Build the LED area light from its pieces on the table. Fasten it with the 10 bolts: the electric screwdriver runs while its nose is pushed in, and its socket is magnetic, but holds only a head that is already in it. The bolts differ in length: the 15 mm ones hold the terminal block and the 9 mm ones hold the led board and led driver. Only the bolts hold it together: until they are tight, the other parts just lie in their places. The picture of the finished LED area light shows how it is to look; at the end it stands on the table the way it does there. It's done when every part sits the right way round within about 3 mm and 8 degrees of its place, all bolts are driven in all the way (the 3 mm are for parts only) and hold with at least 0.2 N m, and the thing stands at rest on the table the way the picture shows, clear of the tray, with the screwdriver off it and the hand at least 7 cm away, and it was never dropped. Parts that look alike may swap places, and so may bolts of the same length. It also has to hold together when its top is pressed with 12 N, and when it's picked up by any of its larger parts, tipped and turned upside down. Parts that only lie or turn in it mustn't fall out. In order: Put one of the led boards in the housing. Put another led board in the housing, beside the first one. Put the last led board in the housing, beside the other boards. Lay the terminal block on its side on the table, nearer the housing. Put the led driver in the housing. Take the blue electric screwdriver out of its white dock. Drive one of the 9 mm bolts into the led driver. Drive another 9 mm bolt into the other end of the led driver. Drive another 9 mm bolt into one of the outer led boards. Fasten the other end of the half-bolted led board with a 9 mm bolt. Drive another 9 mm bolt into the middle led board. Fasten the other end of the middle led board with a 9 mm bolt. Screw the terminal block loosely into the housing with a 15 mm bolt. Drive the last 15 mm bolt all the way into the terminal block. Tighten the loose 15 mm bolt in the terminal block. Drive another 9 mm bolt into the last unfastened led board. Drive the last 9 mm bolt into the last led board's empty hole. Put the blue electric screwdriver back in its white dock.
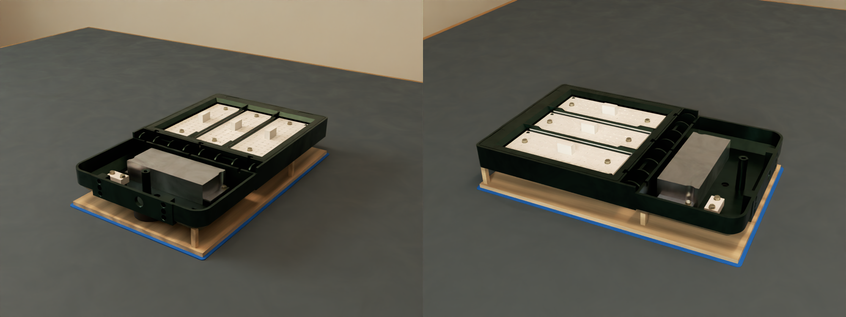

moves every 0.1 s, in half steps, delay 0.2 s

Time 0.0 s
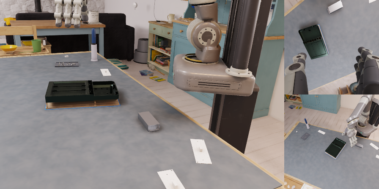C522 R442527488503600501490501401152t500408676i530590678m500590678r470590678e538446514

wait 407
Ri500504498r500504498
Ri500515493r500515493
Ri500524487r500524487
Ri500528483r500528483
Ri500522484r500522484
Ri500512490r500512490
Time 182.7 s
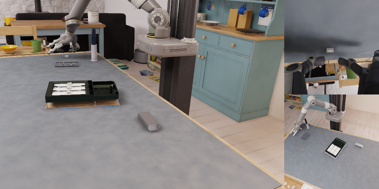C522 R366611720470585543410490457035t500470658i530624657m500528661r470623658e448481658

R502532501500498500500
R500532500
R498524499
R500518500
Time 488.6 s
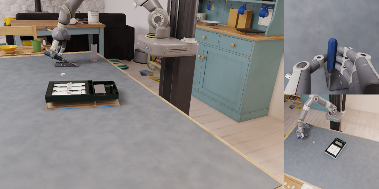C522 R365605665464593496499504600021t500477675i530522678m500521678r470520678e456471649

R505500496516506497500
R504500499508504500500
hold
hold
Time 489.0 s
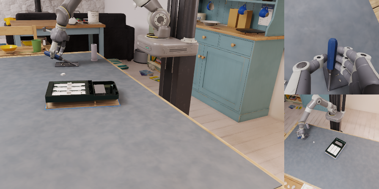C522 R365604664465593510504491600021t500477675i530522678m500521678r470520678e456472637

hold
hold
hold
hold
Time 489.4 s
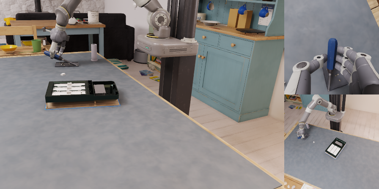C522 R365604664465593510504491599021t500477675i530522678m500521678r470520678e456472637

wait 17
R502500501
R500500500
R494500502493498498500
R491498505485496500500
R490496509480494502500
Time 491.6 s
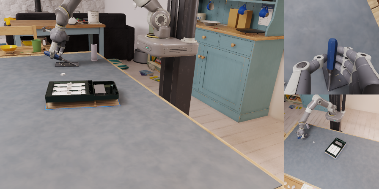C522 R365605664466594508503492600021t500477675i530522678m500521678r470520678e455473639

R491494505480492502500
R494494502
R498496501496498501500
hold
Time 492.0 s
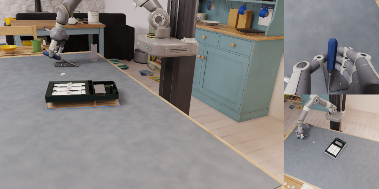C522 R363604665465593496499504600021t500477675i530522678m500521678r470520678e455473651

hold
hold
hold
R500498500
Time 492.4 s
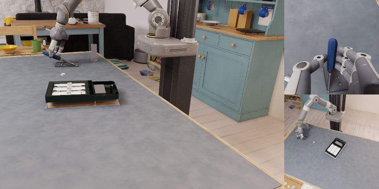C522 R363604665464593495499505600021t500477675i530522678m500521678r470520678e455472651

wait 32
R501498498500498500500
R501498491500494500500
R502496485500490500500
R504496484500488500500
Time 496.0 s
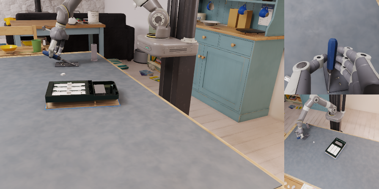C522 R363604664464593494497505600021t500477675i530522678m500521678r470520678e455472652

R505498490500492500500
R507502496
R510502497
R510500499
